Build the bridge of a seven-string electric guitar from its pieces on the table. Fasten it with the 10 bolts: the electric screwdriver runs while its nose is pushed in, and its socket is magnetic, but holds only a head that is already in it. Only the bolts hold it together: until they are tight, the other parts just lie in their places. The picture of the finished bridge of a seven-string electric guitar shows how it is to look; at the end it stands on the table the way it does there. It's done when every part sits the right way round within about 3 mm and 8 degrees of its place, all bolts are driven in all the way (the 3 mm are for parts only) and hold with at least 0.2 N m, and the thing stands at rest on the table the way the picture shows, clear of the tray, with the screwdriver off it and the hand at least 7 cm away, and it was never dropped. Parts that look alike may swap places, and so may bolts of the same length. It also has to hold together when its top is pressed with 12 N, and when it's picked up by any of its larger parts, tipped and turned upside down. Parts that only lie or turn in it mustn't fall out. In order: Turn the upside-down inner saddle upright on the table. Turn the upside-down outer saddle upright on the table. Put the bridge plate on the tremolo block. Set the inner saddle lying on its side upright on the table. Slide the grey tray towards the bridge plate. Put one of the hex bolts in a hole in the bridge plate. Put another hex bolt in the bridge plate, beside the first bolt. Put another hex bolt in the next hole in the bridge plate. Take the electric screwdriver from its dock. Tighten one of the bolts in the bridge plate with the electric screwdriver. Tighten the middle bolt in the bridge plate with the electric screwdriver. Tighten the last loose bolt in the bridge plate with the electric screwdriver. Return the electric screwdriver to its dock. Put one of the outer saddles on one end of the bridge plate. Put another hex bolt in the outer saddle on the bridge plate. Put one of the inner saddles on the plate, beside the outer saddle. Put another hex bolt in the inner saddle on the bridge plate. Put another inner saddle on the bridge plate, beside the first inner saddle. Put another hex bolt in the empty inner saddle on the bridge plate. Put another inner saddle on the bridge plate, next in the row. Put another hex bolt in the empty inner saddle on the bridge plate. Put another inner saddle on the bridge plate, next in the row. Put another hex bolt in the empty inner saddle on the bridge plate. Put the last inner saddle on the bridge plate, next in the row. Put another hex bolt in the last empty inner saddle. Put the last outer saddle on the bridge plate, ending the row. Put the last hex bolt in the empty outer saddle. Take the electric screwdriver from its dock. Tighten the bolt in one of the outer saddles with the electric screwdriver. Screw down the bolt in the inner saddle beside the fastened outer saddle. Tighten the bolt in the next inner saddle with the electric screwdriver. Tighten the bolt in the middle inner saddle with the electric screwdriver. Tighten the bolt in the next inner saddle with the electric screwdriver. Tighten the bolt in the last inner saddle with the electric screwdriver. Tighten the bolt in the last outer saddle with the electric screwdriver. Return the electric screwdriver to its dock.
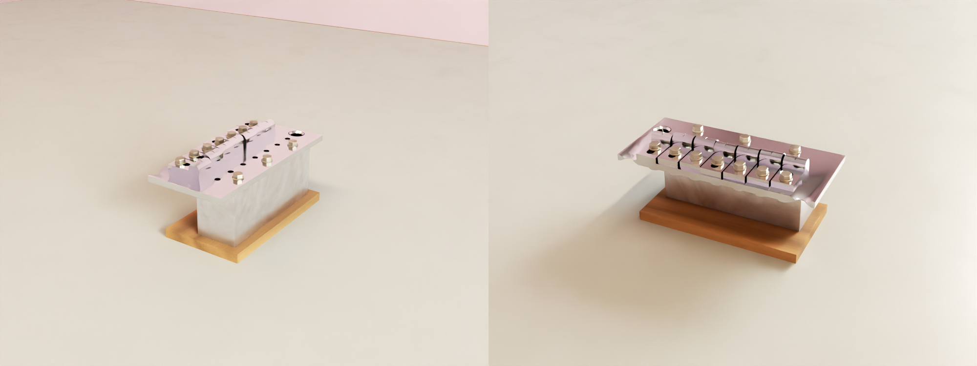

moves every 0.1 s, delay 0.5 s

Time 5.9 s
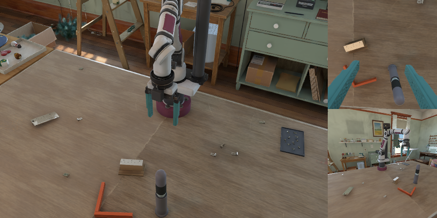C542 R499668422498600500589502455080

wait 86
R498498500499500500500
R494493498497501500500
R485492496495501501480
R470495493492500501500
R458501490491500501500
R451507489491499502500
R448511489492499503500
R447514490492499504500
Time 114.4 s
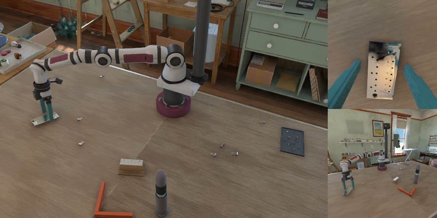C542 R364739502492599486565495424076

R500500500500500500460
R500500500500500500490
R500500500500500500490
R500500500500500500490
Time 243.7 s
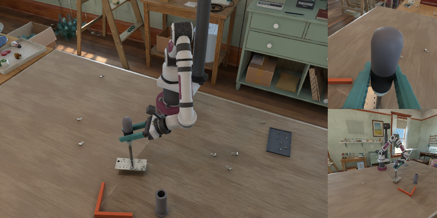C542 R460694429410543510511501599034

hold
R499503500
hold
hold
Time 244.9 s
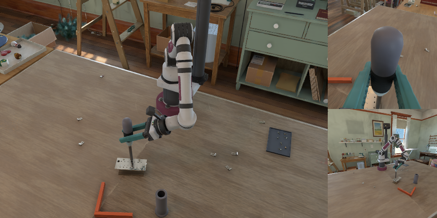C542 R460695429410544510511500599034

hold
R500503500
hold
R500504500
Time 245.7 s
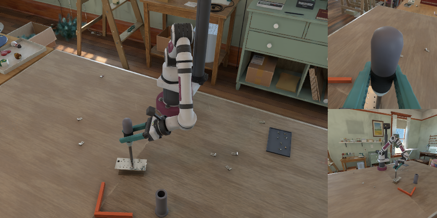C542 R460695429410543510511500599034

hold
R499505501
hold
R499505500
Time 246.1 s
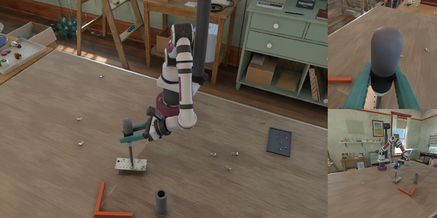C542 R460695429410543510511500599034

hold
hold
hold
R499505500
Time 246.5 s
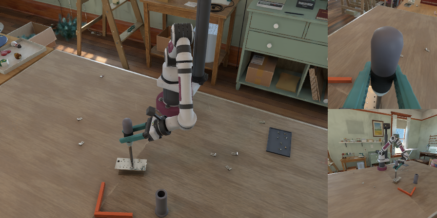C542 R460695429410543510511501599034

hold
R500506501
R500500500
hold
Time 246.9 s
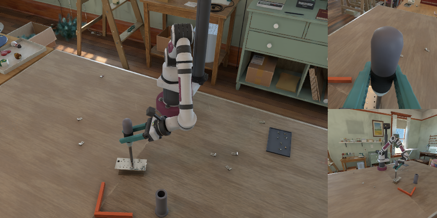C542 R460695429410543510511500599034

hold
hold
R500501500
hold
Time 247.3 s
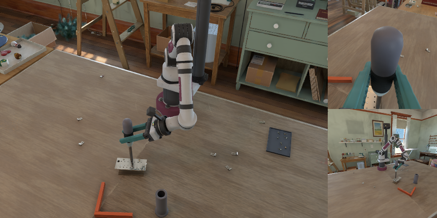C542 R460696429410543509510501599034

hold
hold
hold
hold
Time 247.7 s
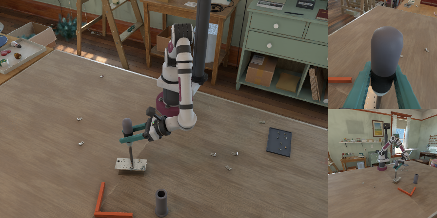C542 R460695429410543510511500599034

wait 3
R500500501
R500498501
R500495501
R500492500
R502489500
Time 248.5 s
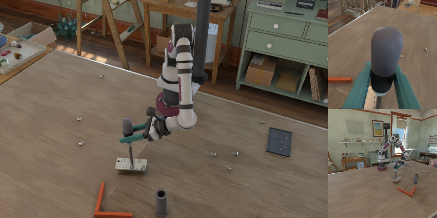C542 R460695429410543510511500599034

R507491499
R511494499
R513497499
R513499499
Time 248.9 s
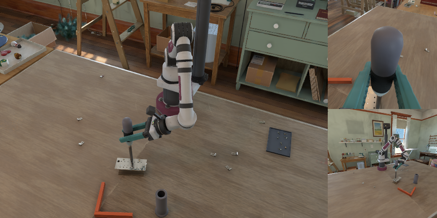C542 R460695429410543510511501599034

R510501500
R507502500
R504502500
R502502500
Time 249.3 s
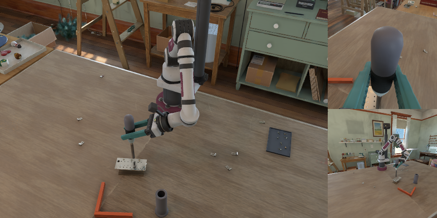C542 R463691429411544510511500599034

R501501500
hold
hold
hold
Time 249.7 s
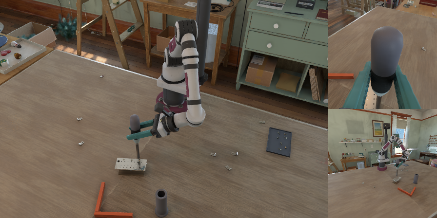C542 R467691429410543510511500599034

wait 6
R501501499
R501503499
R500503499
R500502499
R500502500
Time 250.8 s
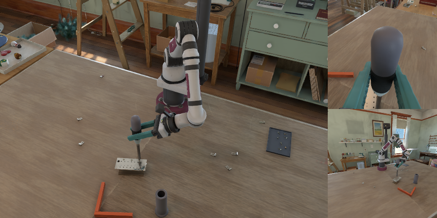C542 R468692429411544510511500599034

hold
R500502501
hold
hold
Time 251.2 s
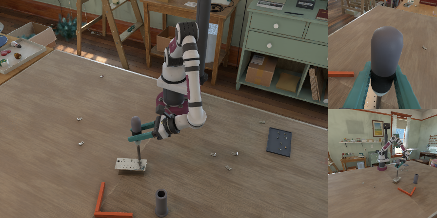C542 R468693429410543510511500599034

R500500500
R500499500
hold
hold
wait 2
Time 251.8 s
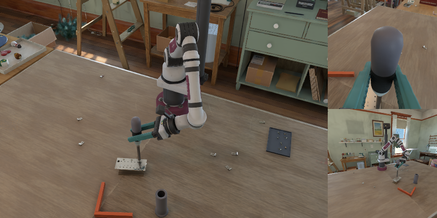C542 R468693429410543510511501599034

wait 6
R501501501
R501502501
R501503501
R500504501
R500504501
R500504501
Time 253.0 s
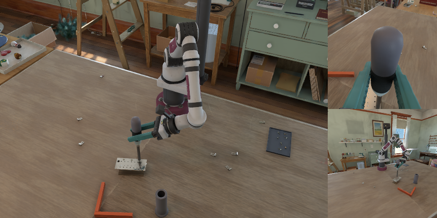C542 R468693429410543510511501599034

R500504500
R500504500
R500505501
R500506501
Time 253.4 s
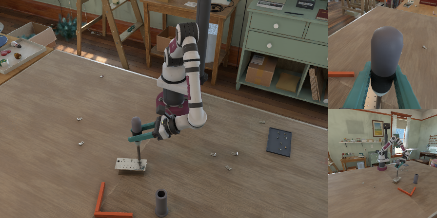C542 R468693429410543510511501599034

hold
hold
hold
hold
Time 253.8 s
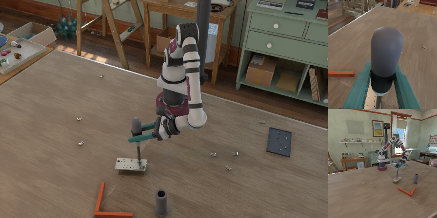C542 R468694429410543510511501599034

hold
hold
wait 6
R500503501
R500501501
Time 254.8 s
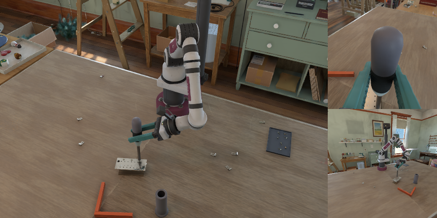C542 R468694429410542510511501599034

R500497501
R500496500
R500498500
hold
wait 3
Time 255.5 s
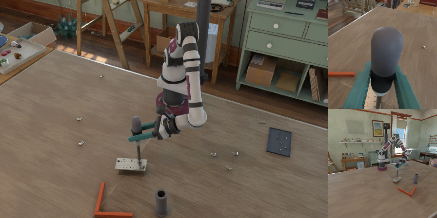C542 R468693429410543510511502599034

hold
hold
hold
hold
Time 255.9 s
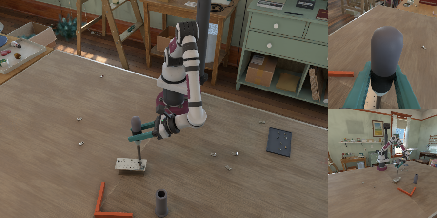C542 R468693429411544510511500599034

hold
R499499499501500499500
R497499495503500498500
R496500492505500497500
R496501492505500497500
R497501494504499497500
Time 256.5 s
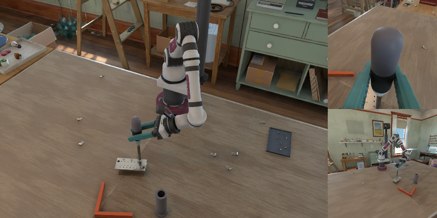C542 R468693429411544510511500599034

R497501495504499497500
R497502495504500498500
hold
R500502500
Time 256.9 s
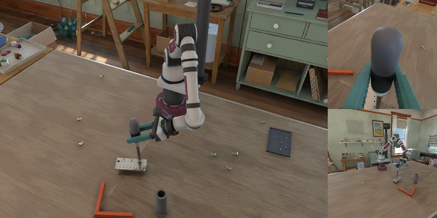C542 R467693427412546513512495599034

R501503500
R500503500
R500503501
R500503501
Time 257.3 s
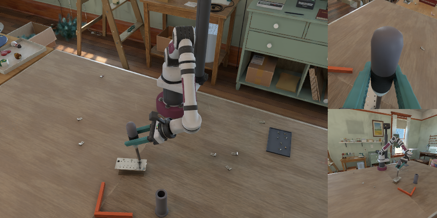C542 R465694424414548516511488599034

R501504500
hold
R500504501
R501504503498500500500
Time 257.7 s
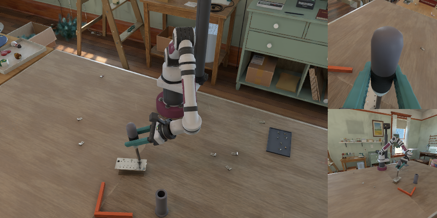C542 R465694424414548515511488599034

R502503505497500501500
R503503506495500502500
R503503507494500503500
R503503507495501503500
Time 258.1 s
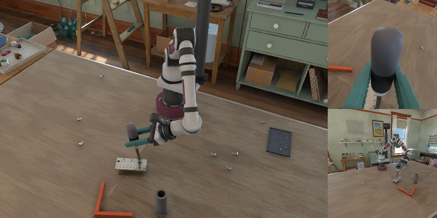C542 R466695424414548515511488599034

R503503507495501503500
R503502505496501502500
hold
R500503501
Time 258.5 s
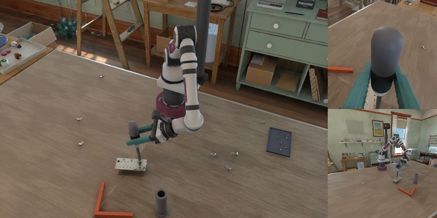C542 R467694426412546512510493599034

hold
hold
hold
hold
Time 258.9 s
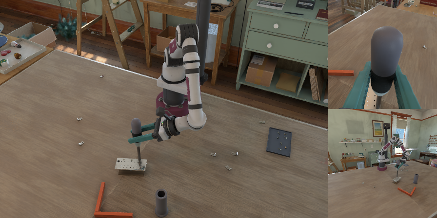C542 R468695428410543510511500599034

hold
hold
hold
hold
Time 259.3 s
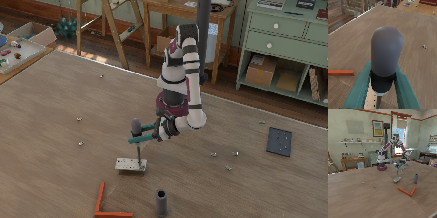C542 R468695429410543510511500599034

hold
R501503501
hold
hold
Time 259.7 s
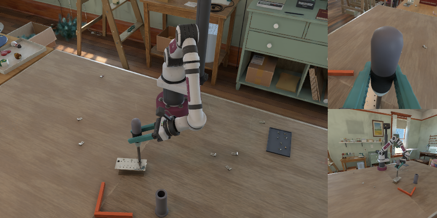C542 R468695429410543510511500599034

R500503501
hold
R500503500500500499500
R500503500
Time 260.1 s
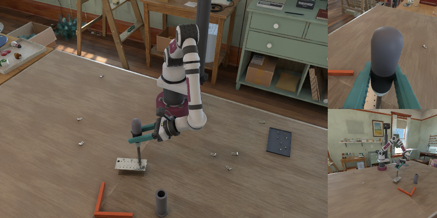C542 R468695429410543510511500599034

hold
R499504500
hold
hold
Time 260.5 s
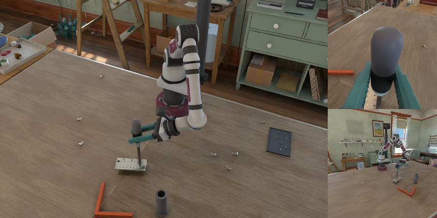C542 R468695429410543510511500599034

R500504500
R500505501
hold
R500505501
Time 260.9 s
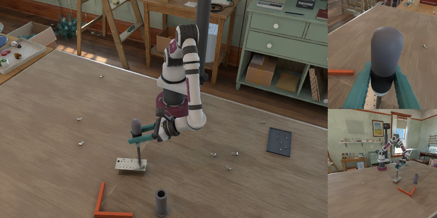C542 R468695429410543510511500599034

hold
hold
R500505500
R500506500
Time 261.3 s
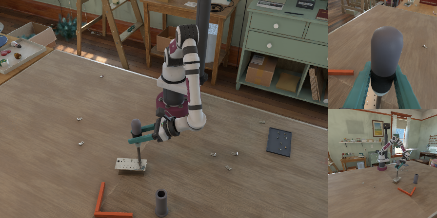C542 R468695429410543510511500599034

hold
R500500500
hold
R500501500
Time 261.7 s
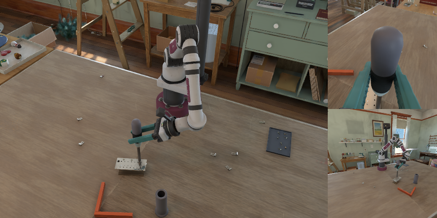C542 R468696429410543510511500599034

hold
hold
hold
hold
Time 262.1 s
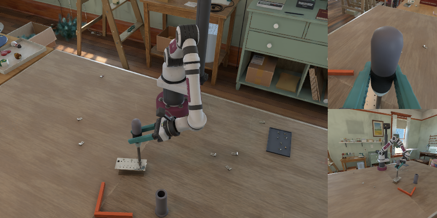C542 R468695428410543510511500599034

hold
hold
hold
hold
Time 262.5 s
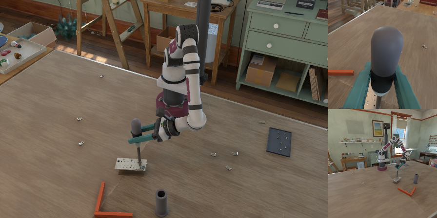C542 R468695429410543510511500599034

hold
hold
hold
R500496501
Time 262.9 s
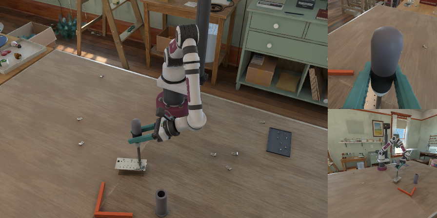C542 R468695429410543510511500599034

R500489500
R500476499498500499500
R502463497497500499500
R507460486495496499500
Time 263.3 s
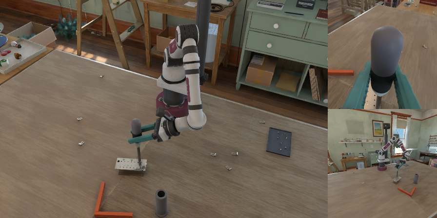C542 R468695429410543510511500599034

R512464470493491499500
R516470458495488499500
R518477452498485500500
R520483450500483501500
